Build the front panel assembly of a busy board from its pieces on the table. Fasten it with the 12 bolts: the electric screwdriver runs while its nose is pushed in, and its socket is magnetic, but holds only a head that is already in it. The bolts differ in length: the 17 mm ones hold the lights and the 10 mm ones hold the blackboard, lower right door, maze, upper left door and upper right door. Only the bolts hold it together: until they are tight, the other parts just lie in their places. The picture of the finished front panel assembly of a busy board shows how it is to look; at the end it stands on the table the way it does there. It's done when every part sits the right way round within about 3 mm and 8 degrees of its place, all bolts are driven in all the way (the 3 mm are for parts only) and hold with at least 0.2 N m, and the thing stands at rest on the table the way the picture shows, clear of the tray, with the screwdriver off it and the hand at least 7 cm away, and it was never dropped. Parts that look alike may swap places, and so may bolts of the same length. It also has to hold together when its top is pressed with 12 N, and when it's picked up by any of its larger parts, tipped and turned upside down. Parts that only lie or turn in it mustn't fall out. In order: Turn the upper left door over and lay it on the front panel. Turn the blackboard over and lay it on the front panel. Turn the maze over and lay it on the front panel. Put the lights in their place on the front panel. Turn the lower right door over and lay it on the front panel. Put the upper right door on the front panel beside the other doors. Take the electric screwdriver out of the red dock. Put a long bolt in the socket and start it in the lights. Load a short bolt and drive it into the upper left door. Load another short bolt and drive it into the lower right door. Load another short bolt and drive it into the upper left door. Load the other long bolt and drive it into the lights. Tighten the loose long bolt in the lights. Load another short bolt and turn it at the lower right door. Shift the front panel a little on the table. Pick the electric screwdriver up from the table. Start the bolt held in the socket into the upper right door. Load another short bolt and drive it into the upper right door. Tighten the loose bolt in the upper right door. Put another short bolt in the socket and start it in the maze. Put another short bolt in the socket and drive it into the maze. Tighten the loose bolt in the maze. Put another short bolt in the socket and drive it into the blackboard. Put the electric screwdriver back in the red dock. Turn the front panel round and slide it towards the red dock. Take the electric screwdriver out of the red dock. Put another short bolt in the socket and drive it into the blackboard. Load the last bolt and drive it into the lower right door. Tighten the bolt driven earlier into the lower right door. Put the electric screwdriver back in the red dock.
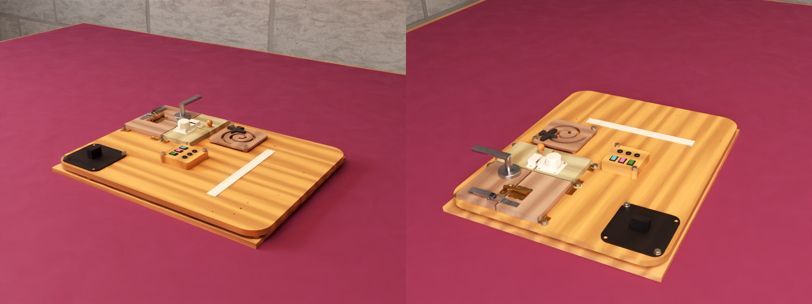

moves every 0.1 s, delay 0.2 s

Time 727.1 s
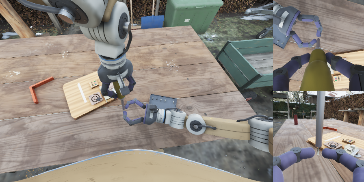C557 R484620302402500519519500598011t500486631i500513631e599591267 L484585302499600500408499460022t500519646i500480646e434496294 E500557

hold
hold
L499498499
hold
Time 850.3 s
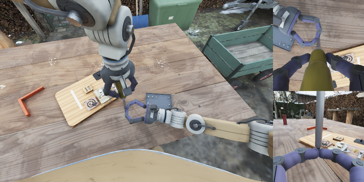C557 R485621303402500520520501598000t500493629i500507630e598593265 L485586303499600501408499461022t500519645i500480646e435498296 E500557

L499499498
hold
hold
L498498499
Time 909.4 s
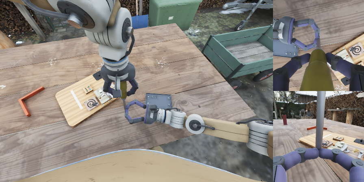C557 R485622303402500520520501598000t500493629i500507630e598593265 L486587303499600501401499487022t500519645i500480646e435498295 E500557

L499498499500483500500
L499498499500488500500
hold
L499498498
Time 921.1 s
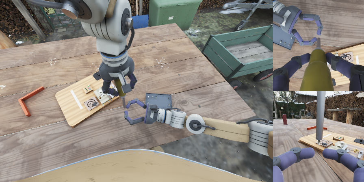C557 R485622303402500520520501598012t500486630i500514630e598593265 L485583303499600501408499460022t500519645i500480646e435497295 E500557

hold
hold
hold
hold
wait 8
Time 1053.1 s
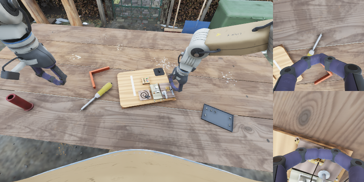C557 R550636343495599509540510409000t500494629i500505629e583533303 L430581311497600500402497520000t500506643i500499641e389495281 E500557

hold
hold
hold
hold
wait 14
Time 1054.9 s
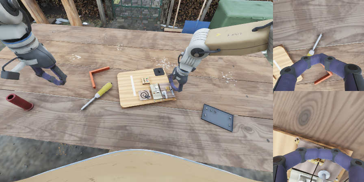C557 R550636343495599509540510409000t500494629i500505629e583533303 L430581311497600500402497520000t500506643i500499641e389495281 E500557

hold
hold
hold
hold
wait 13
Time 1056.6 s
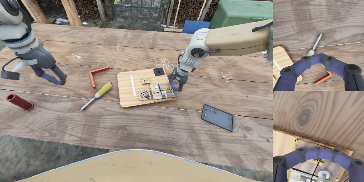C557 R550636343495599509540510409000t500494629i500505629e583533303 L430581311497600500402497520000t500506643i500499641e389495281 E500557

hold
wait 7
R501497499t500515489i500478483
R501495499t500516488i500476481
R500492498t500515489i500478483
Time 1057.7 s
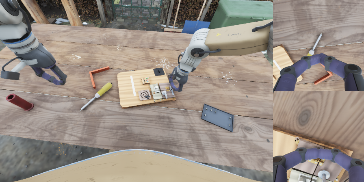C557 R550636343495599509540510409000t500494629i500505629e583533303 L430581311497600500402497520000t500506643i500499641e389495281 E500557

R500489498t500507494i500487491
R499487498t500493500i500505500
R499489498t500486502i500513501
R498492498t500489502i500512502
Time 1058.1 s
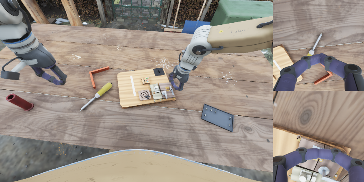C557 R550633343495599510540511409000t500495629i500505629e584532303 L430581311497600500402497520000t500506643i500499641e389495281 E500557

R498494498t500483502i500519502
R498495498t500493500i500509501
R497496498t500487500i500517503
R497495498t500496499i500505500
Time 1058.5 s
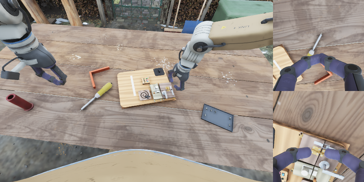C557 R549630343495599509540511409027t500477631i500521631e584529303 L430581311497600500402497520000t500506643i500499641e389495281 E500557

R498495498t500491504i500515509
R498495498t500493506i500511510
R497496498t500482514i500517512
R498496498t500490511i500508508
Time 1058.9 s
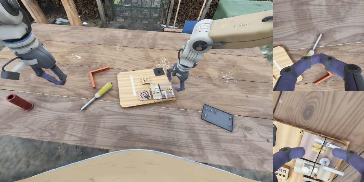C557 R548628343496599509540510409050t500468633i500534636e584528303 L430581311497600500402497520000t500506643i500499641e389495281 E500557

R499497499t500486508i500516505
R499498499t500487503i500512502
Rt500488501
hold
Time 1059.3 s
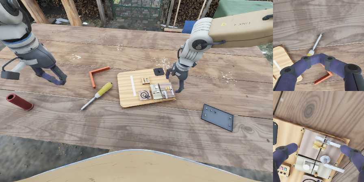C557 R547627342495599509540510409083t500451646i500551647e583528303 L430581311497600500402497520000t500506643i500499641e389495281 E500557

hold
Ri500501500
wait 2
Rt500498500i500502500
Rt500493501i500506501
Rt500488500i500512500
Rt500489500i500513500
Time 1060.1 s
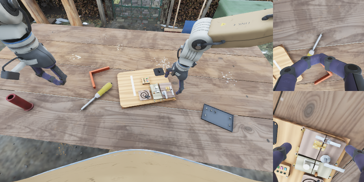C557 R547627342495599509540510409100t500442646i500558647e583528303 L430581311497600500402497520000t500506643i500499641e389495281 E500557

Rt500492499i500510499
Rt500495499
hold
hold
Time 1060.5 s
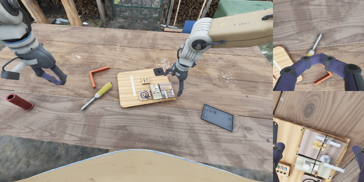C557 R547627342495599509540510409126t500428646i500572647e583528303 L430581311497600500402497520000t500506643i500499641e389495281 E500557

hold
hold
hold
hold
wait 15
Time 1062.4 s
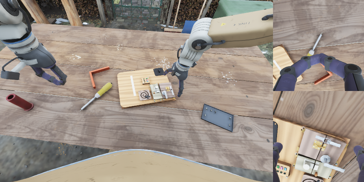C557 R547627342495599509540510409126t500426646i500574646e583528303 L430581311497600500402497520000t500506643i500499641e389495281 E500557

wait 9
R501498499t500503501i500497501 L502500500500501500500
R502498500500501500500t500508502i500490503 L506505502500504499500
R503499501499502500500t500515504i500479505 L511511505500509499500
R504499502499503501500t500526505i500461505 L517517509500515498500
R505498503498503502500t500525503i500462502 L522524514501520497500
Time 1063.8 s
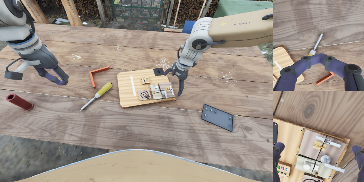C557 R547627343496599509539510409126t500429646i500571647e583528303 L431582312497600500403497522000t500506643i500499641e390496282 E500557

R506497504498504502500t500528499i500458495 L525529516501523497500
R506497504498504502500t500515497i500478495 L527531516501525497500
R506497504497504502500t500492496i500517496 L528531517502526496500
R506497504497504502500t500481497i500518498 L528531517503526496500e524519519
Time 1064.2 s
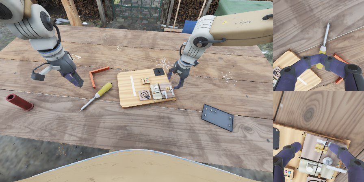C557 R549627345494600507534508406042t500463650i500522650e583528303 L441594319501600500415501552000t500506643i500499641e397502290 E500557

R506498504498504502500t500495498 L527531517503525496500
R506498505498505502500t500509499i500494499 L527531517503525496500
R506498505498505501500i500494499 L527531517504526496500
R506497504497504501500t500511500i500488500 L526531517504525497500
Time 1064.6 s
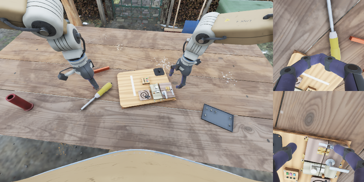C557 R551626346491600504529506404068t500451647i500536647e584529303 L452607325506600500437503577000t500506643i500499641e407510298 E500557

R505497504497504502500t500512500i500488500 L525528516504523497500e523528511
R505498504498504502500t500513499i500488500 L521523513504519497500
R505498503498503501500t500513500i500488500 L514516509503514498500
R504497502498503501500t500506500i500494500 L508510505502509498500
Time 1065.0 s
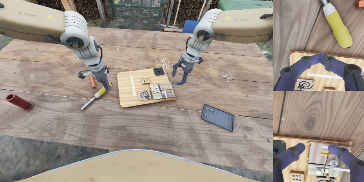C557 R554625349488599500521502402037t500470647i500523647e582530303 L464621333511599501472502596000t500506643i500499641e418520303 E500557

R503498501499503501500t500505500i500494500 L503504501
Rt500506500i500494500
R501498499 L500498499
R501498498500500500500t500506500i500494500
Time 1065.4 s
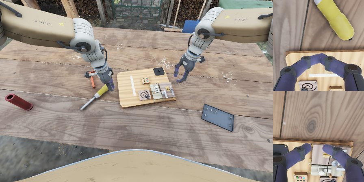C557 R555625351486599498517500401018t500480646i500514647e581531303 L468625336514599502483501599000t500506643i500499641e422525305 E500557

Rt500506500i500494500
Rt500506500i500494500
Rt500506500
Rt500506500
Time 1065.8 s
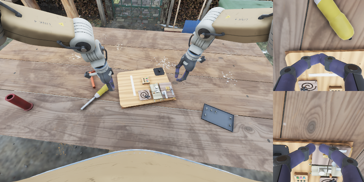C557 R556625351486599498517500401003t500488646i500507647e581531303 L468625336514599502483501598000t500506643i500499641e422524305 E500557

Rt500502499i500497499
Rt500509495i500486493
Rt500517491i500474485
Rt500529482i500461469
Rt500530481i500459467
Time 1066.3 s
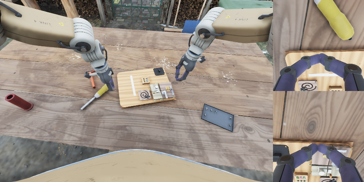C557 R556625351486599498517500401000t500492646i500505647e581531303 L468625336514599502483501598000t500506643i500499641e422524305 E500557

hold
Rt500528481i500459467
hold
hold
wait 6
